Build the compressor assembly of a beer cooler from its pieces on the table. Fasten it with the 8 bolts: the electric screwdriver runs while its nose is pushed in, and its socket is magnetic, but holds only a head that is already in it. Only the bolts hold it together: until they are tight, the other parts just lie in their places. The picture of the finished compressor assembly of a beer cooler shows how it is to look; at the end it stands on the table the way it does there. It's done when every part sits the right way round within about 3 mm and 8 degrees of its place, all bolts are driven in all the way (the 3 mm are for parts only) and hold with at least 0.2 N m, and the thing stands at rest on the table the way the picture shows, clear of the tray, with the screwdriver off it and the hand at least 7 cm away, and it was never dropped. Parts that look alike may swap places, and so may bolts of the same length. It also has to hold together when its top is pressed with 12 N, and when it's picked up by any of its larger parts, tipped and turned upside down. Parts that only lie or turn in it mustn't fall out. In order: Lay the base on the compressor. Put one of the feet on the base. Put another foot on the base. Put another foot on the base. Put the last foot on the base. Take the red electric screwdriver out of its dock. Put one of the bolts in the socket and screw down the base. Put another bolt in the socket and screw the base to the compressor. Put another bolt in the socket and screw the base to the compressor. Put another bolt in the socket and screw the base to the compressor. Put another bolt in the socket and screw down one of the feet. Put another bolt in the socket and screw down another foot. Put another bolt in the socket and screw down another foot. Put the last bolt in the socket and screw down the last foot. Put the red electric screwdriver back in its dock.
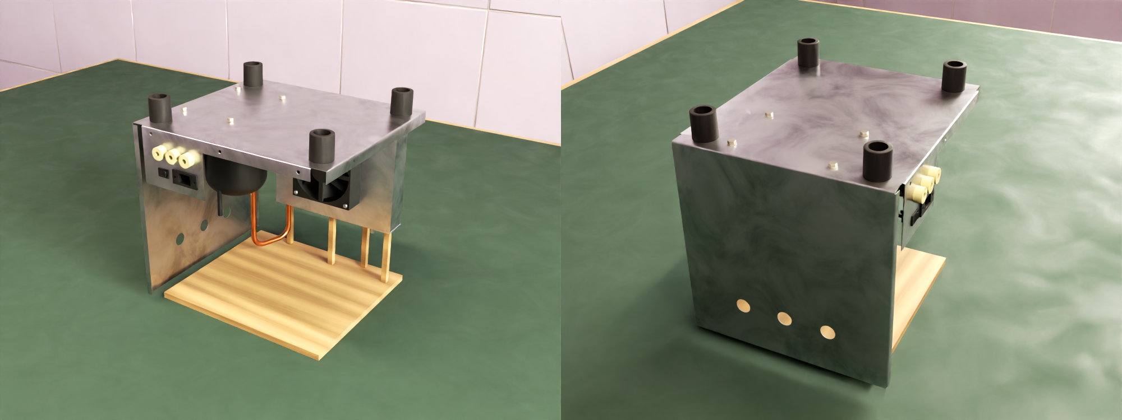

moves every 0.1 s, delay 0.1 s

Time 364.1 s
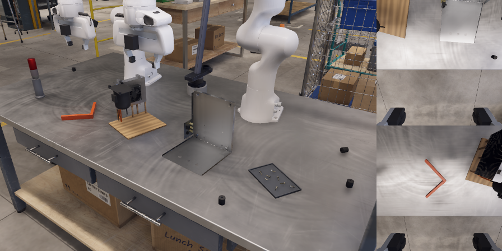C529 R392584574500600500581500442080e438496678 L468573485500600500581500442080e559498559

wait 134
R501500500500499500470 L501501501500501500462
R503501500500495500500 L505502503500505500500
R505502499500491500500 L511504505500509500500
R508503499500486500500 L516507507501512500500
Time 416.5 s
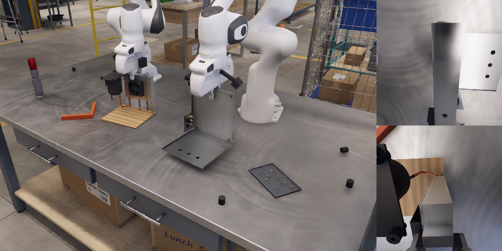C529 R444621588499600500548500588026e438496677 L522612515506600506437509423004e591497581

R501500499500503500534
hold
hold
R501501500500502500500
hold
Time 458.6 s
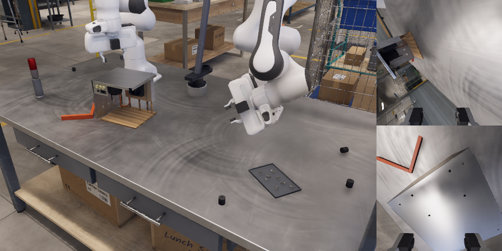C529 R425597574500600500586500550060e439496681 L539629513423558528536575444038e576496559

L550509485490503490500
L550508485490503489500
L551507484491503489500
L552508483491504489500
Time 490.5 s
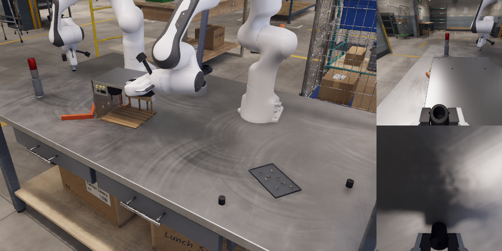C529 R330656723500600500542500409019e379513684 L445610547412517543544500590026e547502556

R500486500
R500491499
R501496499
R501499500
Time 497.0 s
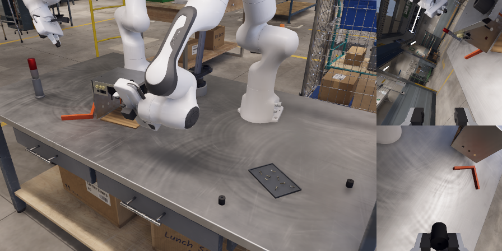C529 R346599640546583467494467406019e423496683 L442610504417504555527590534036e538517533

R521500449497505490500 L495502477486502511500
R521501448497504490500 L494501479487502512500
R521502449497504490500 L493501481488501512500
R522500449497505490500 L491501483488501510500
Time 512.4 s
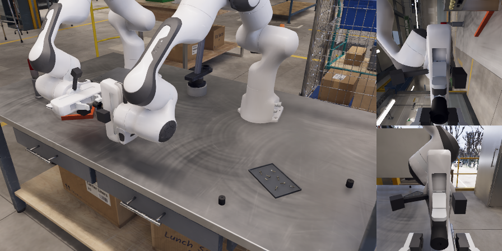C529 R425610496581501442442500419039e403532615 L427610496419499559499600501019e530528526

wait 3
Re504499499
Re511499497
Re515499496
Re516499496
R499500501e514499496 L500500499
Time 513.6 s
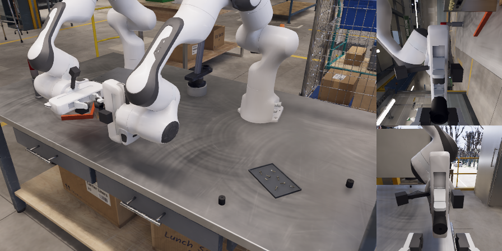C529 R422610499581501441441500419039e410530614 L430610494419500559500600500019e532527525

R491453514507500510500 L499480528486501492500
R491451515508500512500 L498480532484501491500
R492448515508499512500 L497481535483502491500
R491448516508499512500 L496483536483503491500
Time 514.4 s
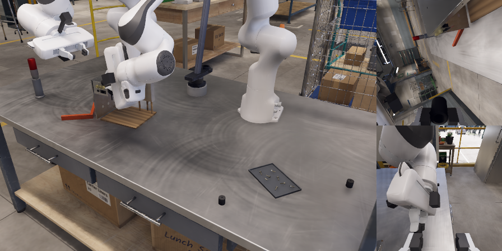C529 R413571513575537445441500419039e418505641 L430598518427543553521588458019e542506550

R488457526509500514500 L496501539485505490500
R485463532509500514500 L495502539485505491500
R481472539510500514500 L496502540485505490500
R478481543510500514500 L496501541485506490500
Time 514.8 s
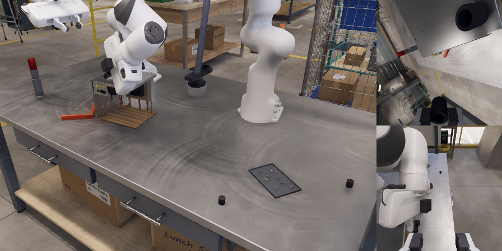C529 R408553524566558452441500419039e421499656 L428598535437563545529573438019e545502560

R476491546509499513500 L496500540485506490500
R475499546509499513500 L497502540486506489500
R474503547509500512500 L497500540487507489500
R475503548509499512500 L498500540488507489500
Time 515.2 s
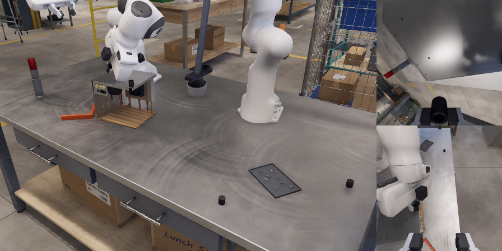C529 R398548544553575461441499419039e424496671 L427598552452581534532553421019e547501566

R474502549509499512500 L498501540488508490500
R476502549509499512500 L497502540488508489500
R475506548509500513500 L496501539489508489500
R474511547510500513500 L497500538489508488500
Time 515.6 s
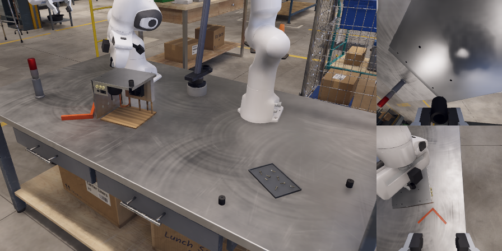C529 R387549565540587471442499419039e427495683 L426598569469593522530531410019e546501570

R475520545510499513500e507503521 L497500538489509488500
R477529543510499513500 L496502538490509488500
R480536538510500513500 L496502536491508488500
R483539534509500513500 L496503532492507489500
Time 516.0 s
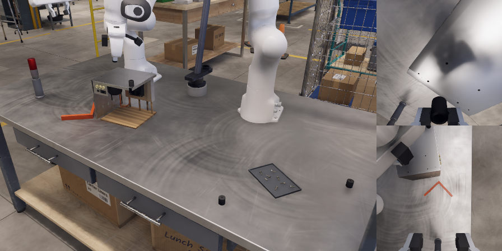C529 R377557584523596483442499419039e431497693 L425599586488599508522511403019e540503573

R486541531509500512500 L497509521495504492500e484509510
R487540528508500511500 L499515509498502496500
R490533521507500509500 L500512502
R493523514505500507500 L500504501
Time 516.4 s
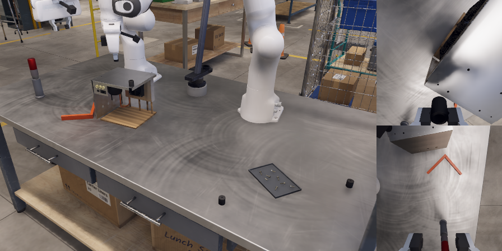C529 R371574598506600495442500419039e435497696 L424602595500600500516500401019e533507577

R497513507503499504500
R499505503
L500500500
hold
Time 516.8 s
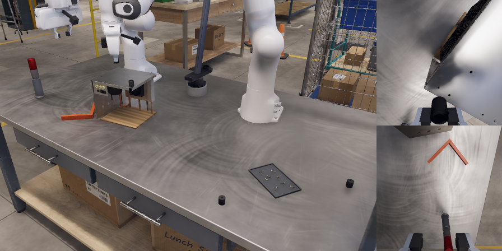C529 R369581602500600500442500418039e436497696 L424604595500600500516500401019e533507577

hold
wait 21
L500503500
L501509501
L502514501
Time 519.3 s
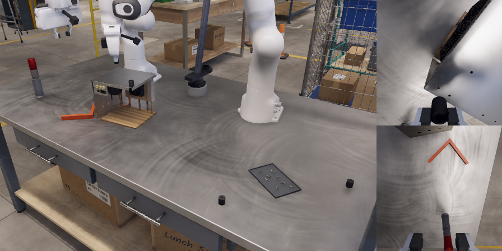C529 R369581602500600500442500418039e436497696 L423604595500600500516500401019e533507577

L502513501
L500509501
L500505501
L500504500
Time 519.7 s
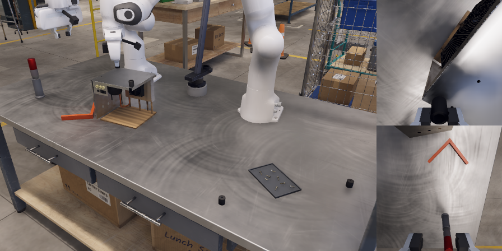C529 R369581602500600500442500418039e436497696 L424609596500600500516500401019e531508577

hold
L500502499
hold
L500501500499500500515
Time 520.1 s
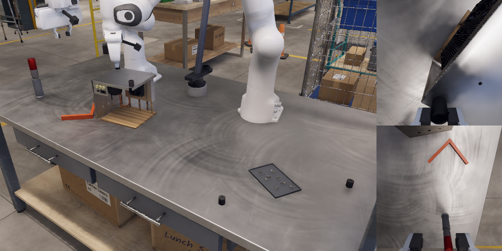C529 R369581602500600500442500418039e436497696 L424610596500600500516500401019e531509577

L500500500499500500511
hold
hold
hold
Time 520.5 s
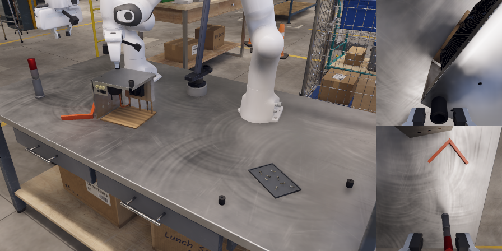C529 R369581602500600500442500418039e436497696 L424610595500600500516500401034e531509577

hold
hold
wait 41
L500496500
L500486500
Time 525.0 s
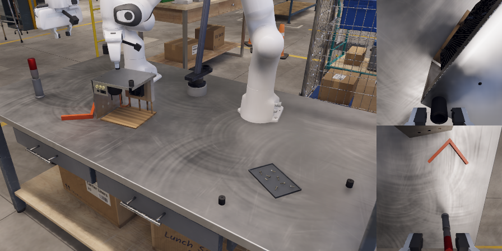C529 R369581602500600500442500418039e436497696 L424610595500600500516500401030e531509577

L502477496500499500508
L510477485500496500500
L518484471500493500500
L524493460501492500500
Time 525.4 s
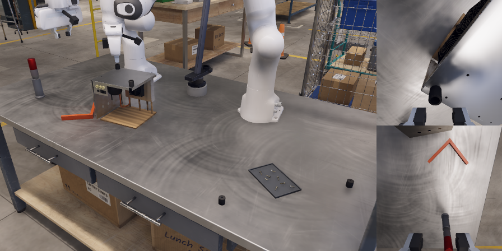C529 R369581602500600500442500418039e436497696 L426603593500600499518500402037e535506576

L527498455501491500500
L529501454500490499500
L530501456500490499500
L530501455500490499500
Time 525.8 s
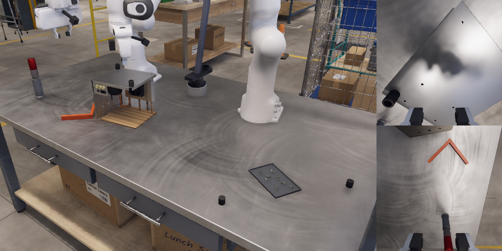C529 R369581602500600500442500418039e436497696 L437601575500600500531500405038e546501573

L530501454500490500500
L530501454499490500500
L529500454499491499500
L528499454500491499500
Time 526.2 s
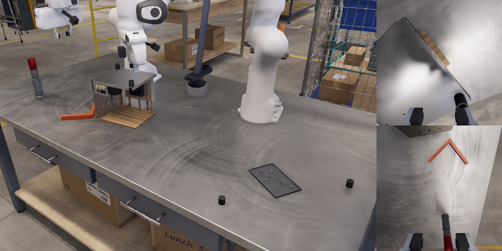C529 R369581602500600500442500418039e436497696 L450602555499600500545500411038e555498570

L529500454500490500500
L528499455500490500500
L528499456500490499500
L528498455500490499500
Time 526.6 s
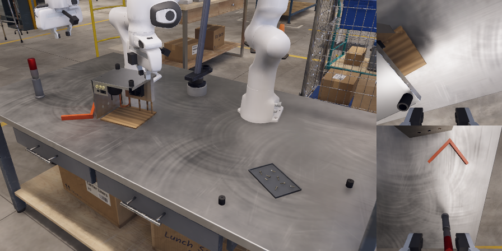C529 R369581602500600500442500418039e436497696 L462601535499600500557501418038e563496568

L528498454499490500500
L529499454499490500500
L529500455500490499500
L528500454500490499500
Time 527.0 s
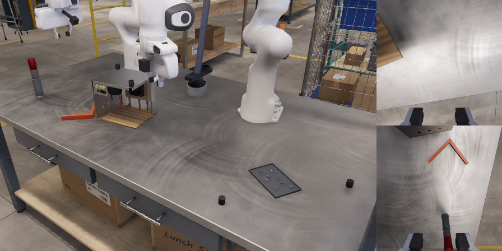C529 R369581602500600500442500418039e436497696 L474601515500600500569500428038e567496566

L527500455499491500500
L528501456499491500500
L529501456500490500500
L530502455500490499500
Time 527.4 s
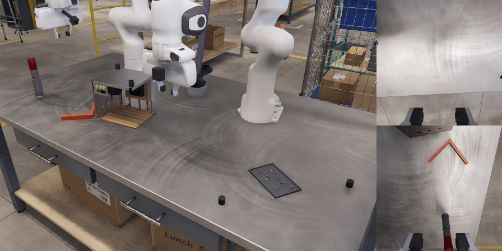C529 R369581602500600500442500418039e436497696 L486601495500600500578500438038e568496563

L529503455499490500500
L529508456499490500500
L528514456500489500500
L526521458500489499500
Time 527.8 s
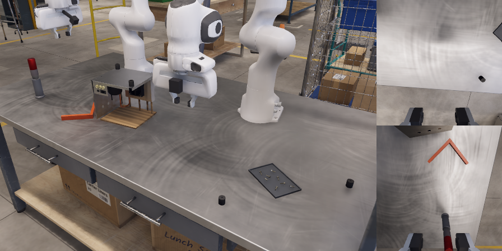C529 R369581602500600500442500418039e436497696 L498602476500600500587500451038e565497558

L524527460499489500500
L523532464499490500500e475513477
L523536467499490500500
L521538470499490500500
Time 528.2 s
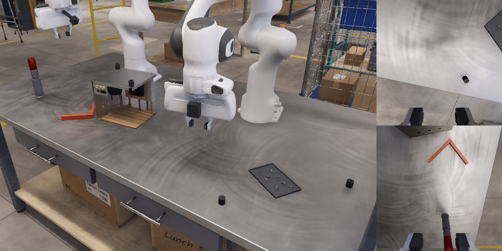C529 R369581602500600500442500418039e436497696 L509613458500600501594500465038e555502548

L521539471499490500500
L519539472499490500500
L518539471499491500500
L517538472499492500500
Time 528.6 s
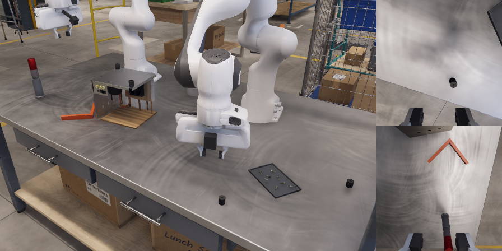C529 R369581602500600500442500418039e436497696 L518630445500600500598500480038e545510537

L514535477500493500500
L507529487500496500500
L501521495499498500500
L499510499
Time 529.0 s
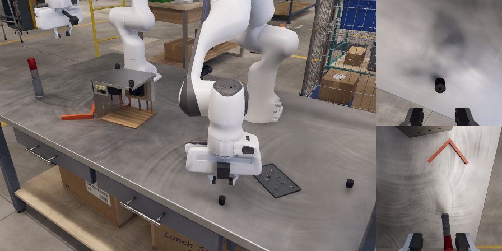C529 R369581602500600500442500418039e436497696 L524644436500600501599500489038e540521525

hold
hold
R500500500
hold
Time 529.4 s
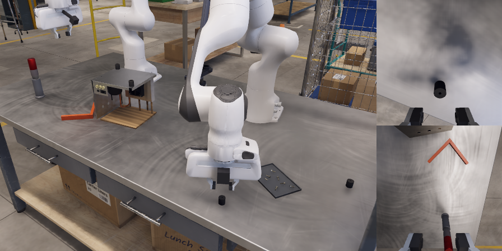C529 R369581602500600500442500418039e436497696 L524647435500600500600500490038e540522524

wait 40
L500501500
L500507499
L501514498
L502517498
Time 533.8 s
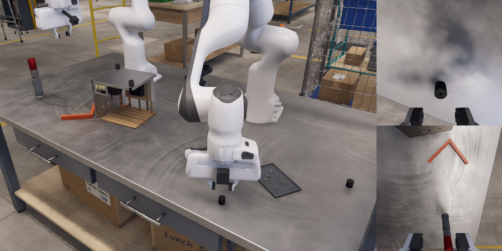C529 R369581602500600500442500418039e436497696 L523648435500600500600500490038e539523524

L503516498
L501514499
L500513501
L499507501
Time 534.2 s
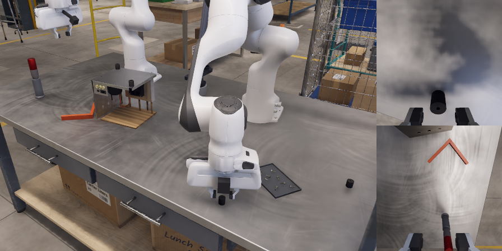C529 R369581602500600500442500418039e436497696 L524655435500600500600500490038e538527520

hold
L500500499
L500500500500500500462
hold
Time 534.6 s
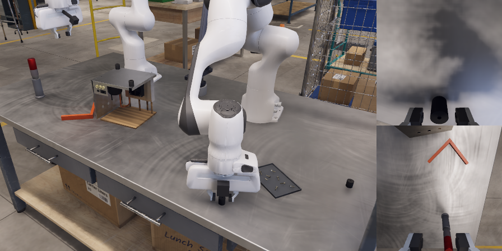C529 R369581602500600500442500418039e436497696 L524657435500600500600500490038e538528520

hold
hold
hold
hold
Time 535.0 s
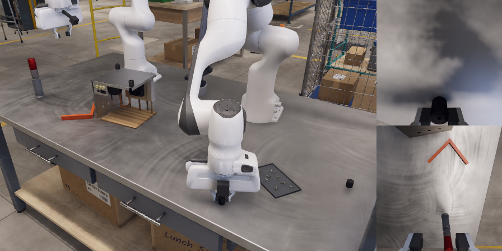C529 R369581602500600500442500418039e436497696 L524657435500600500600500490019e538528520

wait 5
L500495500
L500489500
L500486500
L500487500
L500492500
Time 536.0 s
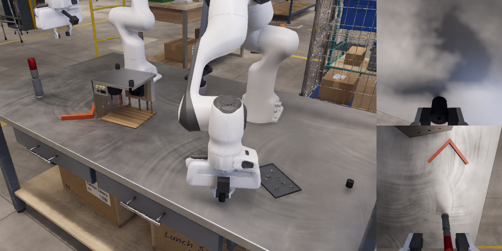C529 R369581602500600500442500418039e436497696 L524653435500600500600500490019e538526521

hold
hold
hold
L500499500
hold
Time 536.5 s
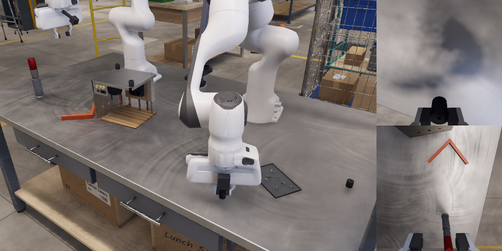C529 R369581602500600500442500418039e436497696 L524651435500600500600500490019e539524522

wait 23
R500500500500500500503
R504500497499499499500 L499495502501500501500
R510500492497496497500 L497488504502498502500
R517500485495492494500 L493482510504495505500
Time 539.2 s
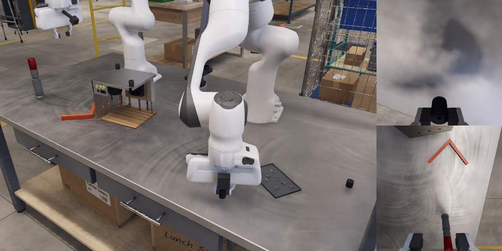C529 R369581601500600499443500418039e436497696 L524650435500600501600500490019e539524522

R523500479493490492495 L489480518507493509500
R527500476492488491500 L487478521509491511500
R529500476491488491500 L486477522510491511500
R529500476490488490500 L486477523511491511500
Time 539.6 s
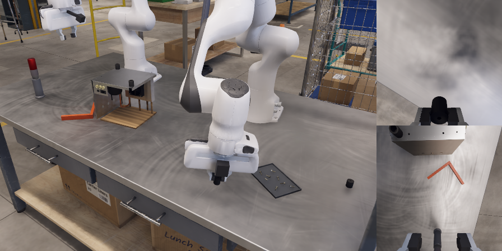C529 R379581593511599491455497411039e434497696 L520642442488599508599512501019e544517527

R529500476489488490500 L485476523512490511500
R528500476489488491500 L486476524512490511500
R528500477488488492500 L485476524512491511500
R528499477488489492500e488500497 L486476523513492510500
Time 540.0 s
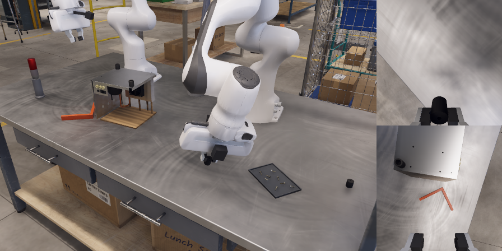C529 R391581582527594480471488405037e430497694 L514632452471593521595526518019e551511532

R528499476488489492500 L486477524514492510500
R529500475487489493500 L485477524514492510500
R528500476486489493500 L485477524514492510500
R527499476486490493500 L485477523514493509500
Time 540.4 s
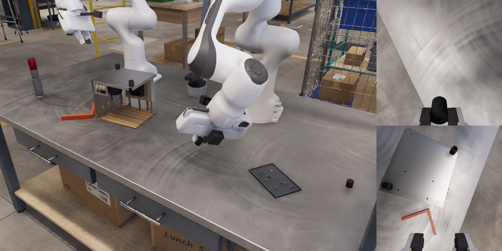C529 R403580572541586470486473405037e425496692 L507622462455583532587534536019e555506537

R527499476486490493500 L486477523515493509500
R528498476485490494500 L486477524515493509500
R528498476485491494500 L487475523515493509500
R528498477485492494500 L487475522516494508500
